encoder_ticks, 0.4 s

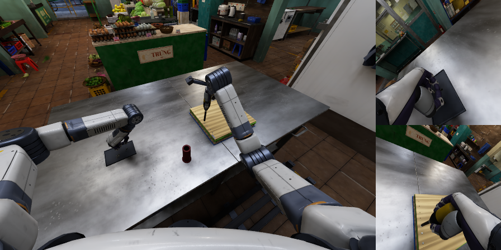R joints 48 6 -27 95 7 -103 37, 643 -96 189, 3 5 -100, 99 -17 2, 27, tips 15 24 124, 24 65 125, 5 66 125, -10 43 56, -22 42 51. L joints 71 46 -91 92 65 -115 164, 487 352 34, -4 6 -100, 46 -88 -7, 0, tips 18 -41 106, 19 -54 107, 7 -45 64, -10 -42 58, -22 -41 52. Torso joints 648. Base. Head 0 48. Camera 130 1 598, 67 0 -74, 0 -100 0
2595,2113,1739,3125,2122,881,2467,27,15,24,124,24,65,125,5,66,125,-10,43,56,-22,42,51,2851,2573,1017,3093,2792,735,3915,0,18,-41,106,19,-54,107,7,-45,64,-10,-42,58,-22,-41,52,648,0,0,2048,2048,2593

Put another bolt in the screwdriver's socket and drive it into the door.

2599,2137,1716,3148,2163,895,2504,12,18,53,114,22,52,121,6,54,120,-10,44,56,-21,41,52,2932,2586,950,3154,2807,748,3887,0,19,-43,105,20,-50,105,7,-45,64,-11,-42,58,-21,-41,52,647,0,0,2048,2048,2594
